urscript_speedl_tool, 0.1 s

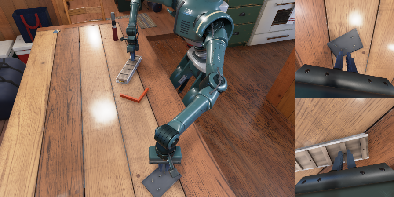R -109 779 1231, 0 100 0, 28 0 96, 13. L 58 718 358, 1 100 0, -100 1 -2, 11. Base. Camera 822, 0 69 72, 100 0 0

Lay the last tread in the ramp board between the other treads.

speedl(in_tool([0.002, 0.000, 0.012, 0.00, 0.00, 0.00]), a=5) # right
rq_move(233) # right
speedl(in_tool([0.000, 0.000, 0.000, 0.00, 0.00, 0.00]), a=5) # left
rq_move(228) # left
set_base([0.000, 0.000, 0.00])
